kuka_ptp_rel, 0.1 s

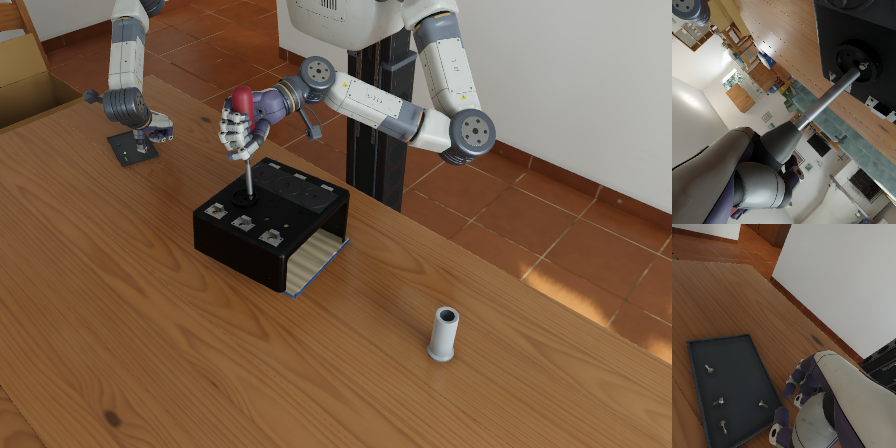R joints 74 29 -104 73 -91 102 27, 493 -257 786, 6 -16 -99, -92 -40 1, 3, tips 18 34 107, 18 60 108, 6 44 74, -10 40 66, -21 39 60. L joints 23 44 -34 129 -7 -57 -43, 588 227 1047, 87 50 -5, -48 85 20, 0, tips 36 -60 105, 20 -34 73, 5 -34 73, -9 -28 70, -21 -27 70. Torso joints 705. Base. Camera 1078 919 1611, -55 -50 -66, -67 74 0

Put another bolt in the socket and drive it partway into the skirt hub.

R: PTP_REL {A1 -0.01, A2 -0.03, A3 0.00, A4 -0.06, A5 0.00, A6 0.01, A7 -0.03}
L: PTP_REL {A1 0.12, A2 -0.04, A3 -0.03, A4 0.01, A5 0.08, A6 -0.11, A7 -0.05}
